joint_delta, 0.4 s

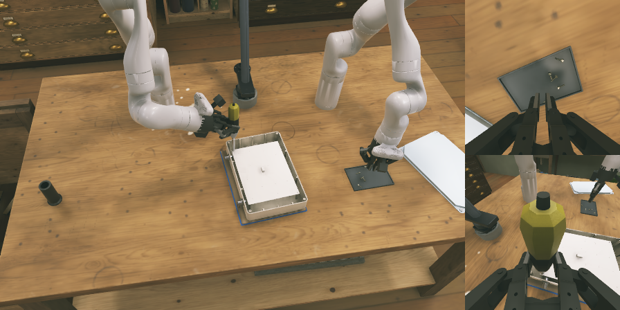R joints -6 28 -4 127 -55 66 -26, 303 -102 198, -28 77 -57, 94 34 0, 32. L joints -4 33 4 116 -3 33 30, 437 375 63, -3 0 -100, -35 -94 1, 9. Camera 1148 -214 1131, -61 8 -79, 14 99 0

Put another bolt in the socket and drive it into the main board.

R499499500501499500502468 L538497544506446502364501
